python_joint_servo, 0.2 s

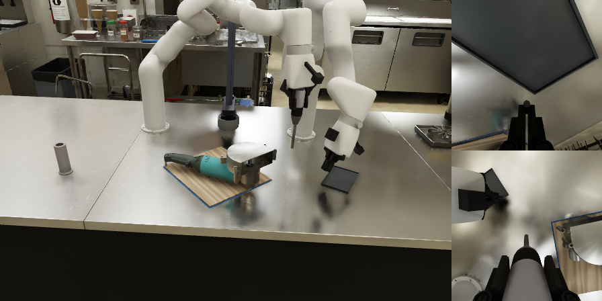R joints 95 41 -55 69 29 75 17, 391 240 279, 17 10 -98, 48 -88 -1, 38. L joints -16 -3 4 153 50 30 52, 429 365 68, 23 -34 -91, 93 34 11, 2. Camera 1468 48 674, -88 -3 -48, -5 100 3
right.servo_j([1.658, 0.713, -0.953, 1.202, 0.511, 1.304, 0.305])
right.gripper.move(0.038)
left.servo_j([-0.281, -0.056, 0.069, 2.676, 0.881, 0.522, 0.911])
left.gripper.move(0.002)

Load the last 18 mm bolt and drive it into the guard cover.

right.servo_j([1.658, 0.712, -0.953, 1.199, 0.510, 1.307, 0.306])
right.gripper.move(0.000)
left.servo_j([-0.286, -0.054, 0.048, 2.669, 0.905, 0.578, 0.709])
left.gripper.move(0.000)
